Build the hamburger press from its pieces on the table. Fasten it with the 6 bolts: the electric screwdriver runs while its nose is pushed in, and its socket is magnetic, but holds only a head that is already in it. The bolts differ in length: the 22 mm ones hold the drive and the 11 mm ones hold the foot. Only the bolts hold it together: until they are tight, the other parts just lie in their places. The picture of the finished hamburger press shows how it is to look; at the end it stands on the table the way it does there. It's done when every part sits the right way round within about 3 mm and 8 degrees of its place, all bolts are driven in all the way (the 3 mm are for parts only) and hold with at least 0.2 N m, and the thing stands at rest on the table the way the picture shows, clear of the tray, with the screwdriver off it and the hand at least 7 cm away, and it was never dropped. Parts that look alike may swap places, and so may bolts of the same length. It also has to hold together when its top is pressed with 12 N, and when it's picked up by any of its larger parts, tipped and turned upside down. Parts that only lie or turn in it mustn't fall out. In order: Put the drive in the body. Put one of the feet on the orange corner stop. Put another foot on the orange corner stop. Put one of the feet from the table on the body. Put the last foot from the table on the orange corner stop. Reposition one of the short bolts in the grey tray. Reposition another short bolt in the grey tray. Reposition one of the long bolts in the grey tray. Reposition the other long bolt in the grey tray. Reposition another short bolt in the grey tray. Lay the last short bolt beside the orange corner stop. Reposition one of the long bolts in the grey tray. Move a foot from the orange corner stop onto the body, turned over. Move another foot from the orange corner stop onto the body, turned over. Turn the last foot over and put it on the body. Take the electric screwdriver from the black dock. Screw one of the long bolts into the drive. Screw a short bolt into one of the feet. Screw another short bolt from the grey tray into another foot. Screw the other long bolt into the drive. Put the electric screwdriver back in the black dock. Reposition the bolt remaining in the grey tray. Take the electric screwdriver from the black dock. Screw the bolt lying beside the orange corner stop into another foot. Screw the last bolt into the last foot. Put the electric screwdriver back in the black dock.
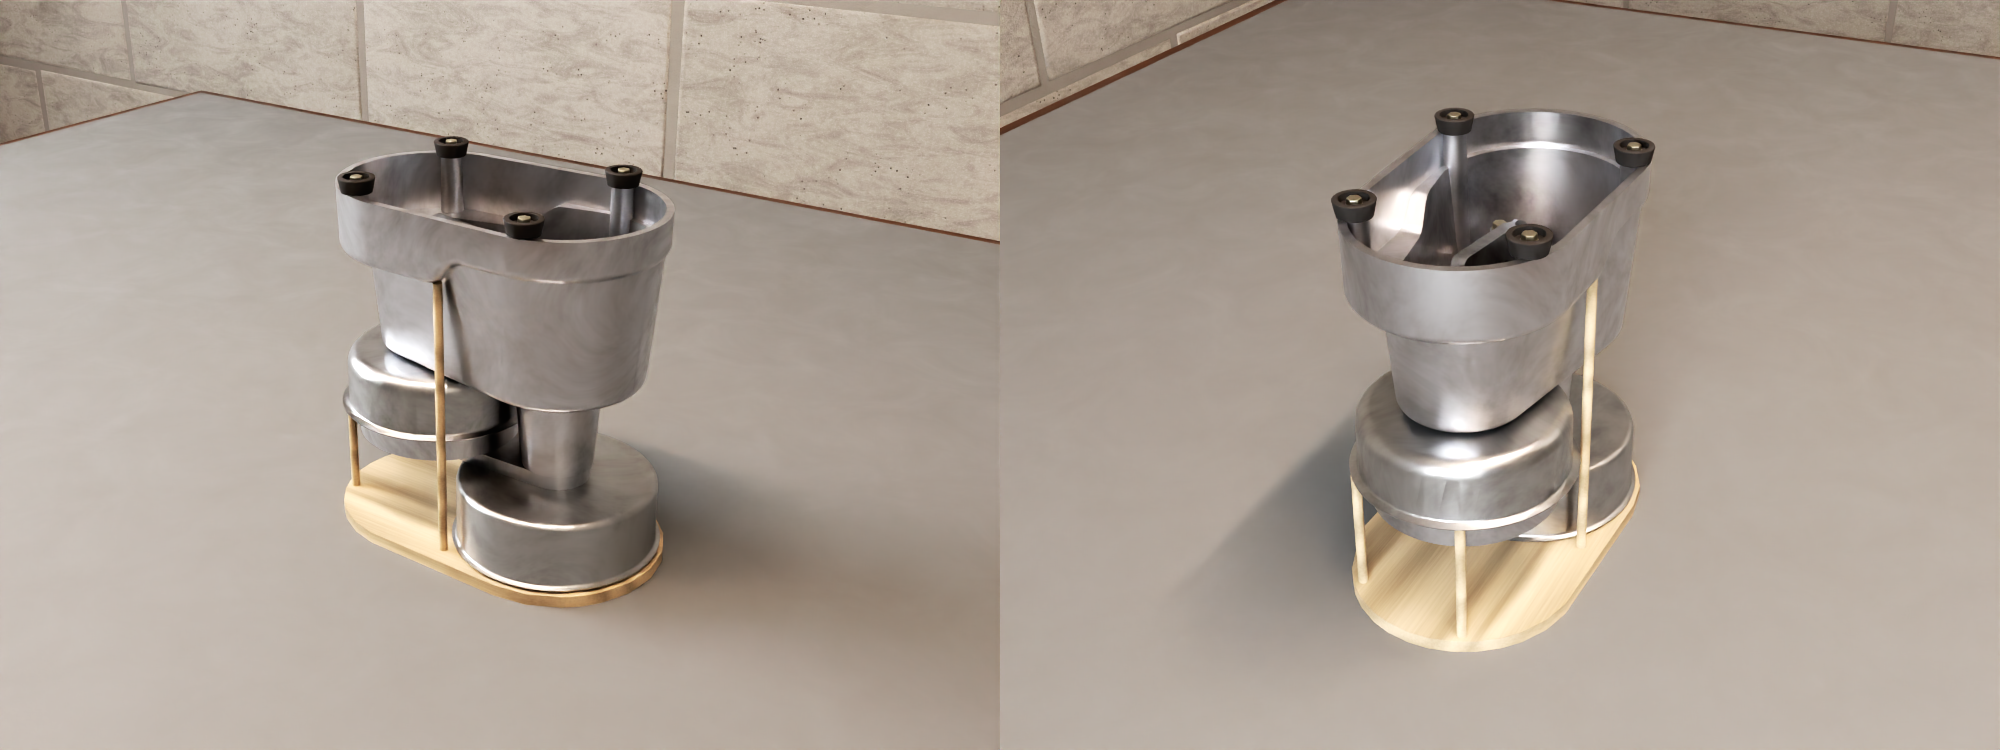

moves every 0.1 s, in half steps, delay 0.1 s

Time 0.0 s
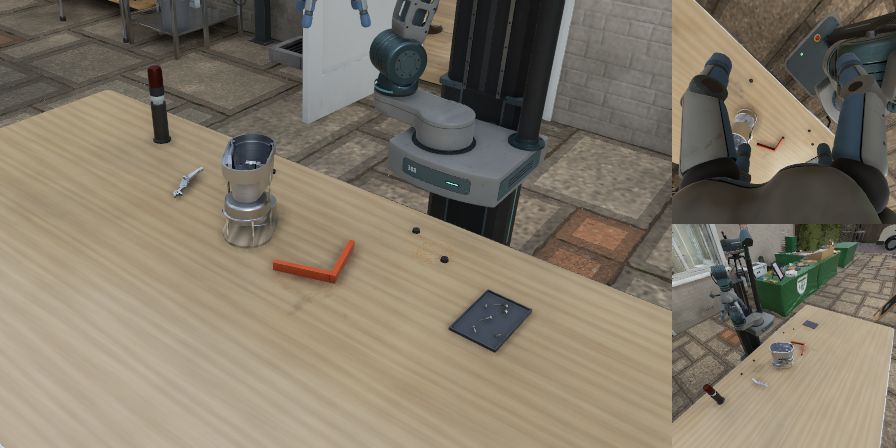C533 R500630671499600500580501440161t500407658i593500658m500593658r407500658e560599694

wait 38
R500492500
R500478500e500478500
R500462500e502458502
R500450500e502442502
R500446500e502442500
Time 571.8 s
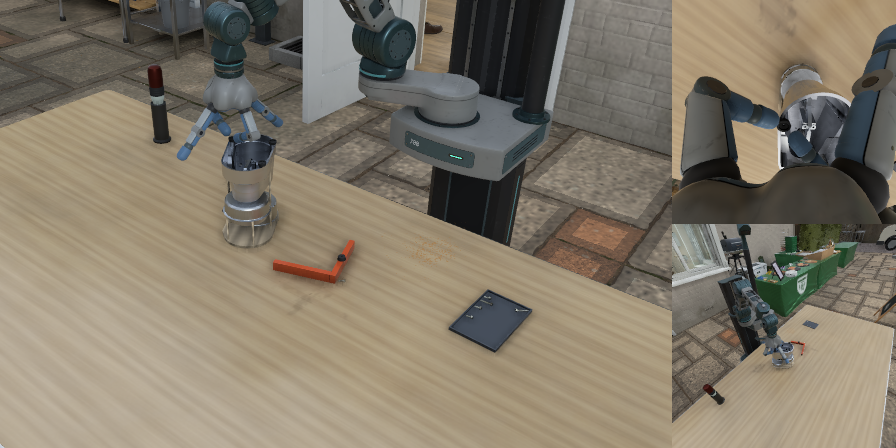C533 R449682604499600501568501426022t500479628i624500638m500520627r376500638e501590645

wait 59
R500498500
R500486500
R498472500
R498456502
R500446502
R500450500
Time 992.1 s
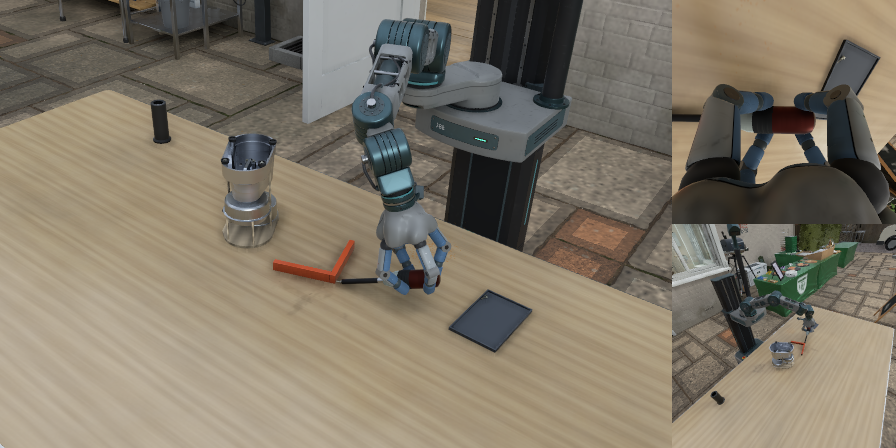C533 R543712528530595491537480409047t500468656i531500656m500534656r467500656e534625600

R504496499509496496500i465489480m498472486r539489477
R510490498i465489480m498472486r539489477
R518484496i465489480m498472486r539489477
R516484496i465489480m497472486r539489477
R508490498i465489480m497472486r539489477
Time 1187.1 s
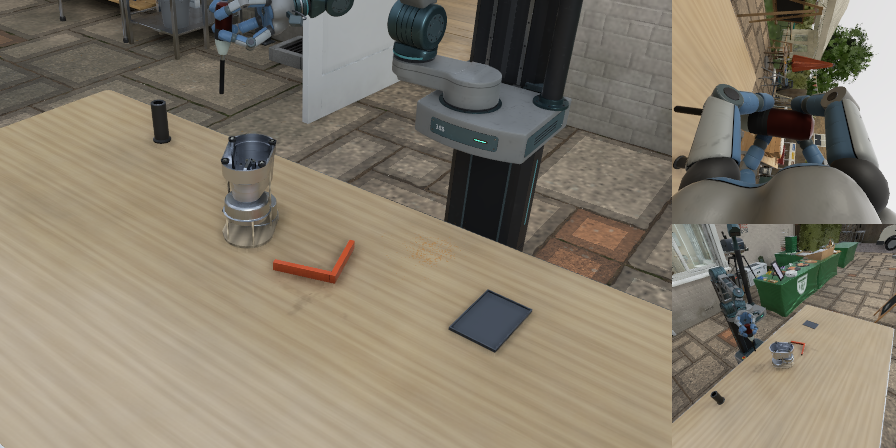C533 R440626635408513462465429561041t500469655i526500655m500529654r468500655e547581697

R429516578502520498500t499525488i483488492m488482492r539490476
R432516579501520496500t499525488i483488492m488482492r539490476
R432516579501520496500t499525488i483488492m488483492r539490476
R431516577501520496500t499525488i483488492m488483492r539490476
R433518575501518496500t499525488i483488492m488483492r539490476e459518501
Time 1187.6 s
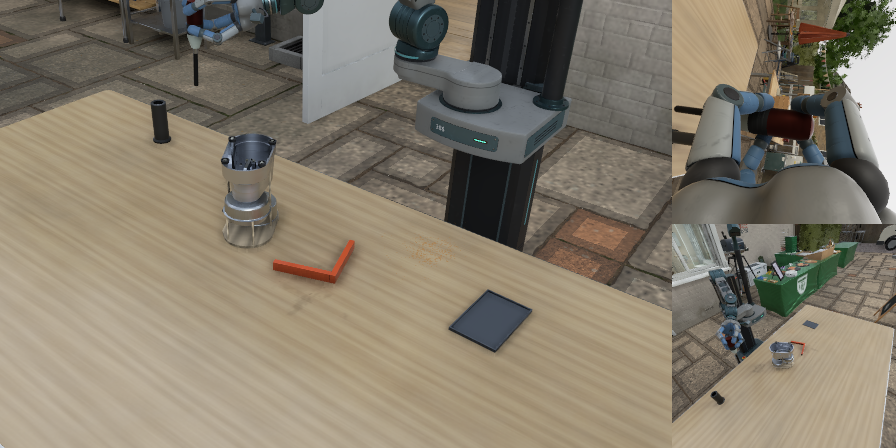C533 R421631656404516479474429565040t500469655i526500655m500528654r468500655e540582695

R433520575501518496500t499525488i483488492m488483492r539490476
R433522577500518498500t499525488i483488492m488483492r539490476
R431524575500516498500t499525488i483488492m488483492r539490476
R431530575500514498500t499525488i483488492m488483492r539490476
R433534575500512498500t499525488i483488492m488483492r539490476
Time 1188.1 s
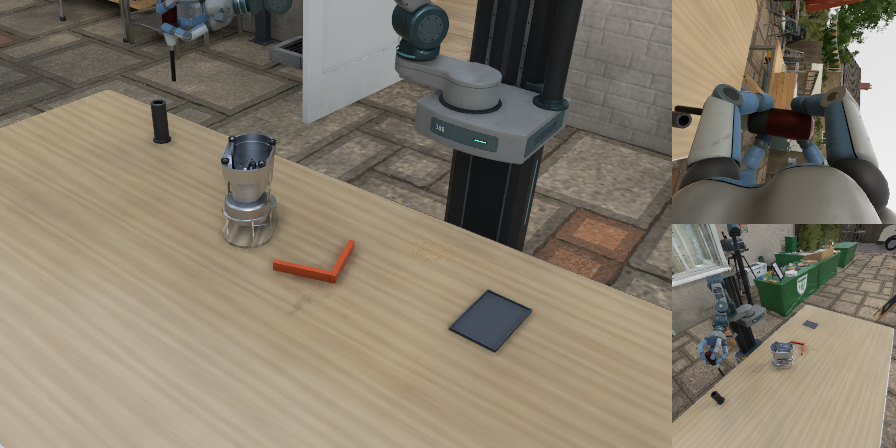C533 R403637677402519494482429569040t500469655i525500655m500528654r468500655e527587696

R438542570500510498500t499525488i483488492m488483492r539490476
R447546557502506498500t499525488i483488492m488483492r539490476
R464550539t499525488i483488492m488483492r539490476
R480548521500500500500t499525488i483488492m488483492r539490476
R493540506t499525488i483488492m488483492r539490476
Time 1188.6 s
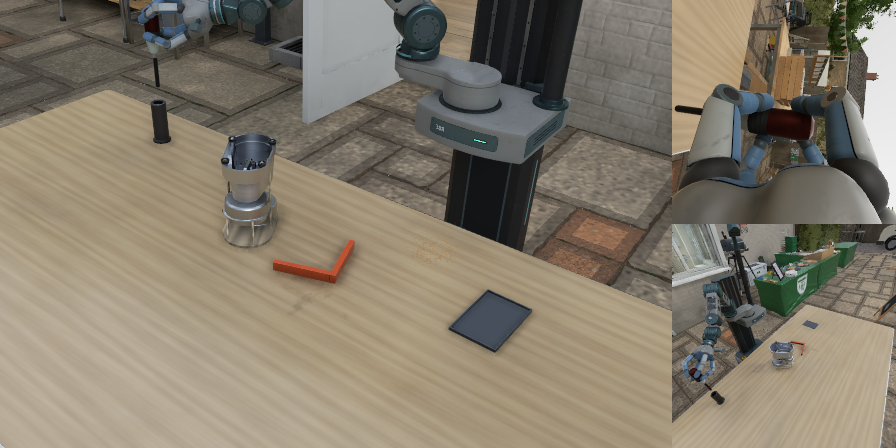C533 R389649692402520500485429569040t500469655i525500655m500528654r468500655e514596699

R498526500t499525488i483488492m488483492r539490476
R502512498t499525488i483488492m488483493r539490476
Rt499525488i483488492m488483493r539490476
Rt499525488i483488492m488483493r539490476
Rt499525488i483488492m488483492r539490476
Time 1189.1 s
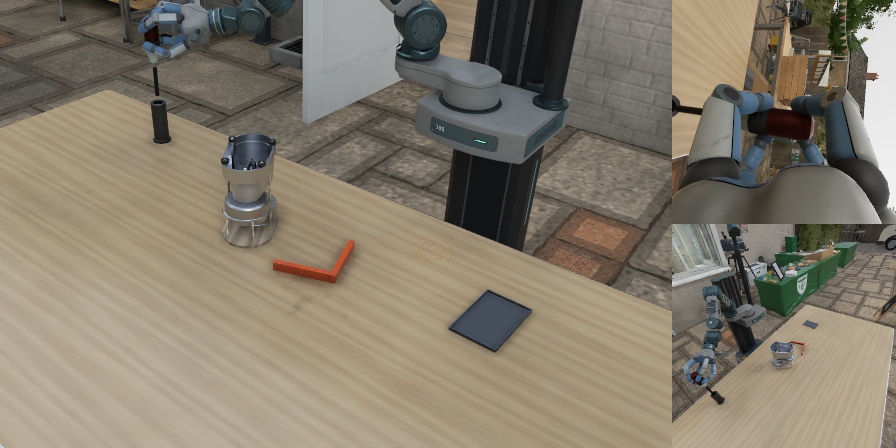C533 R388654693402520500485430570040t500469655i525500655m500528654r468500655e510599699

Rt499525488i483488492m488483492r539490476
Rt499525488i483488492m488483492r539490476
Rt499525488i483488492m488483492r539490476
Rt499525488i483488492m488483493r539490476
R500500500t499525488i483488492m488483493r539490476
R500512500t499525488i483488492m488483493r539490476e497512503
R500528498t499525488i483488492m488483492r539490476
R502548500t499525488i483488492m488483492r539490476
R502564498t499525488i483488492m488483492r539490476
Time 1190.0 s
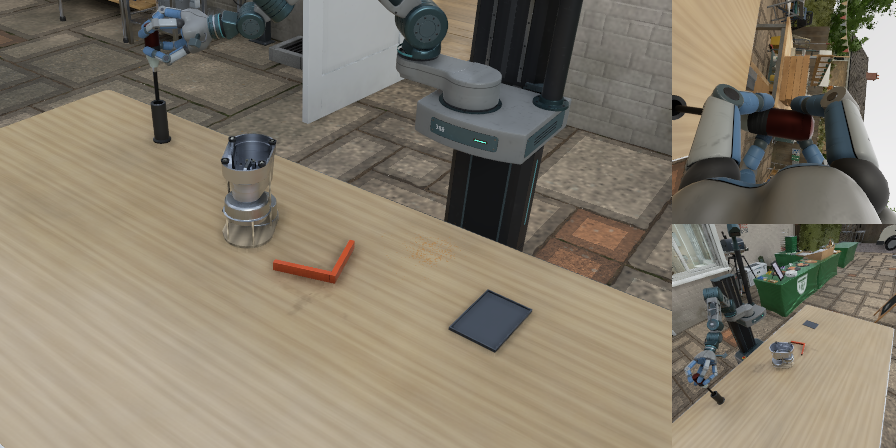C533 R388658693402520500485430570040t500469655i525500655m500528654r468500655e509601699

R500572498t499525488i483488492m488484492r539490476
R500572500t499525488i483488492m488484493r539490476
R500560502t499525488i483488492m488484493r539490476
R500546502t499525488i483488492m488484493r539490476
R502524500t499525488i483488492m488484493r539490476
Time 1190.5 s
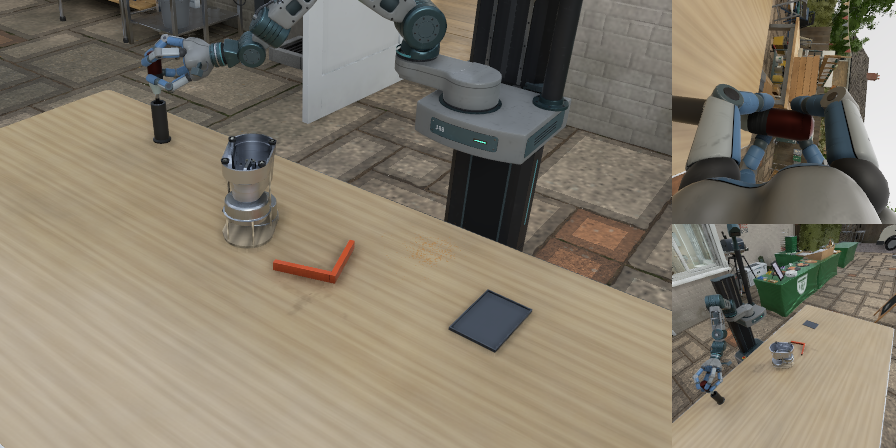C533 R388676693402520500485430569040t500469655i525500655m500528654r468500655e501610697

Rt499525488i483488492m488484493r539490476
Rt499525488i483488492m488484493r539490476
R500498500t499525488i483488492m488484493r539490476
Rt499525488i483488492m488484493r539490476
Rt499525488i483488492m488484493r539490476
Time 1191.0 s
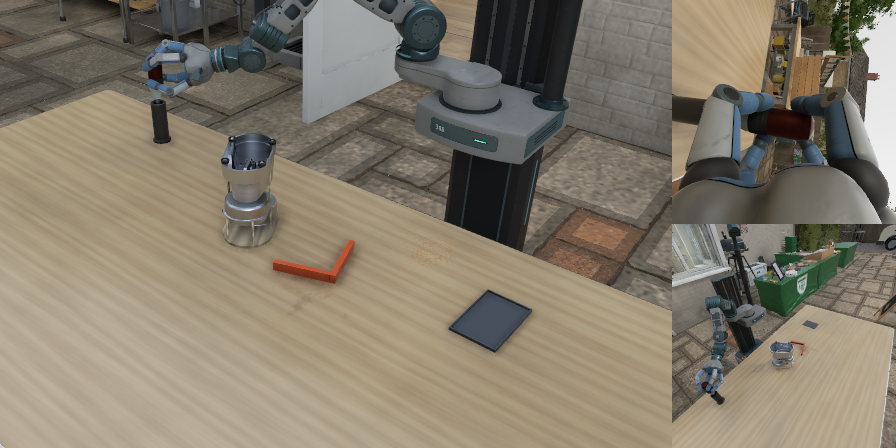C533 R388678692402520500485430569040t500469655i525500655m500528654r468500655e500612697

Rt499525488i483488492m488484493r539490476
Rt499525488i483488492m488484493r539490476
Rt499525488i483488492m488484493r539490476
R502500500t499525488i483488492m488484493r539490476
R502506500t499525488i483488492m488484493r539490476
R504512499t499525488i483488492m488484493r539490476
R502516500t499525488i483488492m488484493r539490476
R502518500t499525488i483488492m488484493r539490476
R500516500t499525488i483488492m488484493r539490476
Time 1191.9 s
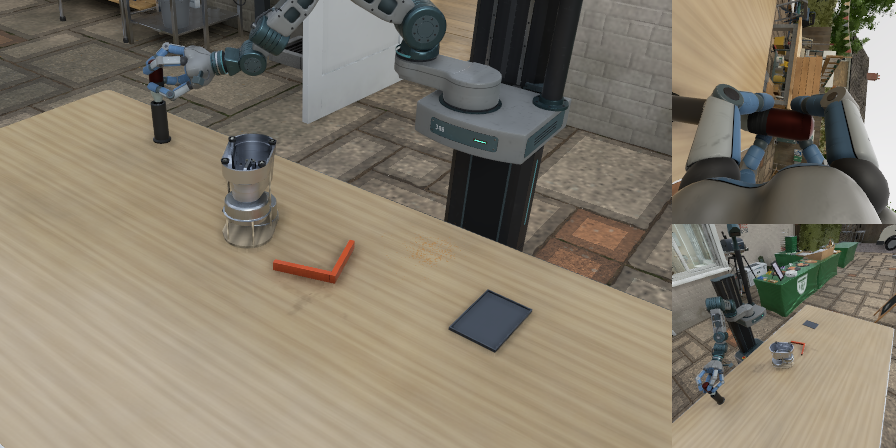C533 R388681692402520500485430570040t500469655i525500655m500528654r468500655e499613696

R500512500t499525488i483488492m488484493r539490476
Rt499525488i483488492m488484493r539490476
Rt499525488i483488492m488484493r539490476
Rt499525488i483488492m488484493r539490476
Rt499525488i483488492m488484493r539490476
Rt499525488i483488492m488484493r539490476
Rt499525488i483488492m488484493r539490476
Rt499525488i484488492m488484493r539490476
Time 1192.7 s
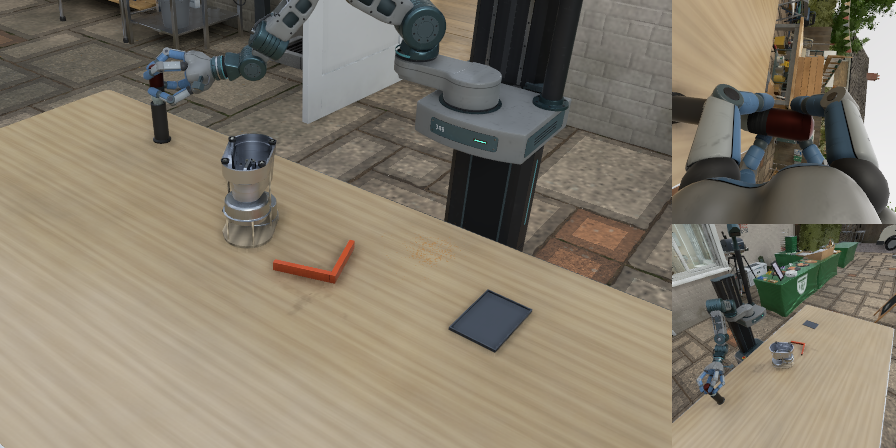C533 R388684692402520500485429569040t500469655i525500655m500528654r468500655e498615696

Rt499525488i484488492m488484493r539490476
R502500498t499522490i486490493m490486494r535492480
Rt499509497i494497498m497494498r515497494
Rt500499500i501500500m500501500r499500500
Rt500497500i503500500m500503500r497500500
Rt500496500i505500500m500505500r496500500
Rt500485501i521500502m500517502r485500501
Rt500476501i526500502m500525502r477500501
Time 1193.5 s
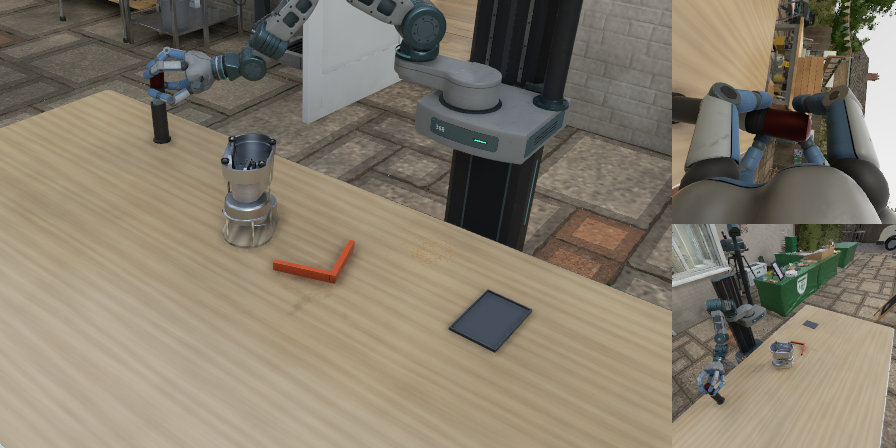C533 R388683692402520500485429569049t500465656i529500655m500532654r462500656e498615696

Rt500483501m500520502r475500500
Rt500493501i512500501r491500501
Rm500504501r501500501
hold
R511500502
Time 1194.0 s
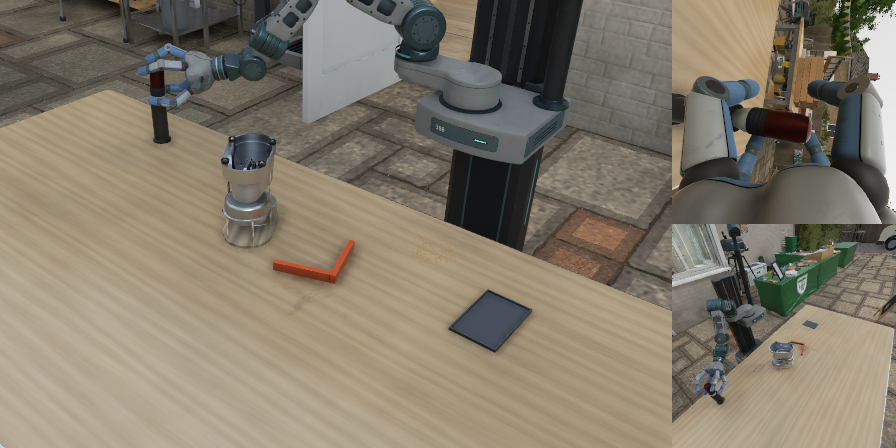C533 R388684692402520500485430569090t500446658i554500657m500554657r443500657e498615696

R523500501
R539498501
R553496500e526480496
R564486500
R567474499
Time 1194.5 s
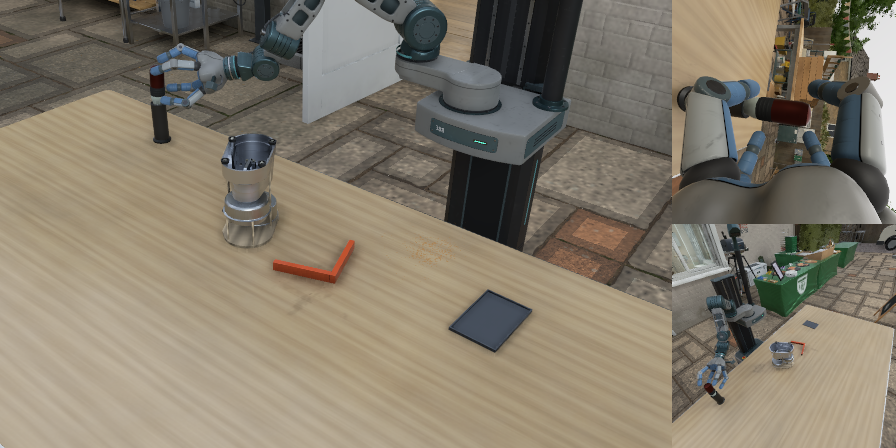C533 R398683692402521500485430569090t500446658i554500658m500555657r445500658e501611695

R564464500
R556462502
R544468502
R529478500
R514488499
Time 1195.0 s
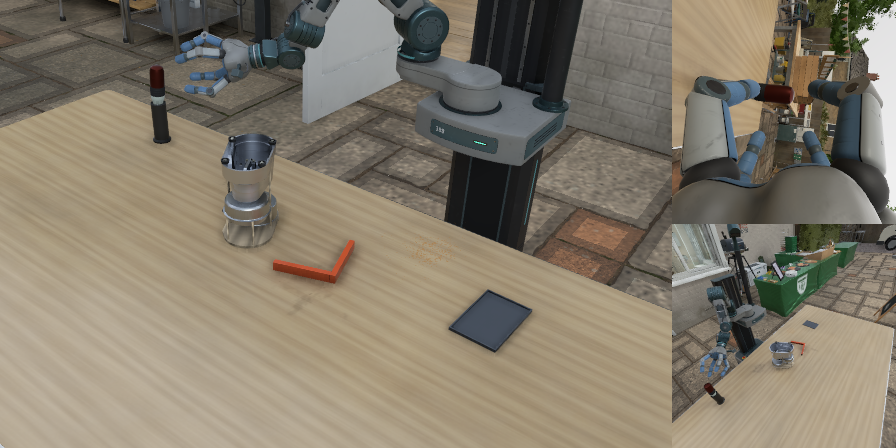C533 R413675692402521500485430569090t500446658i554500658m500555657r445500658e511601694

hold
hold
R500500500
hold
hold
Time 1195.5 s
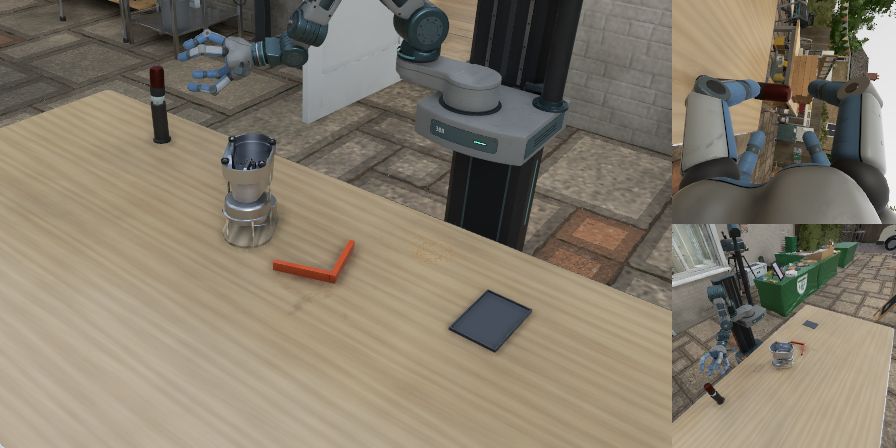C533 R414674692402520500485430569090t500446658i554500658m500555657r445500658e513599694

hold
hold
hold
hold
hold
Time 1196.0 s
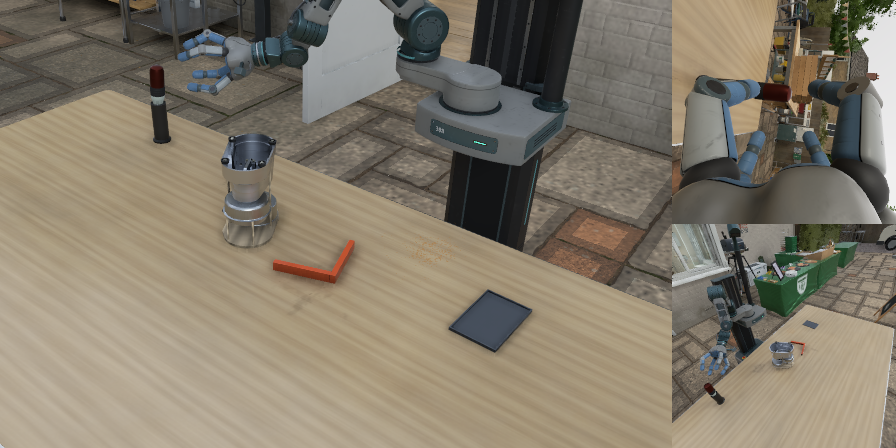C533 R414674692402520500485430569090t500446658i554500658m500555657r445500658e513599694

done
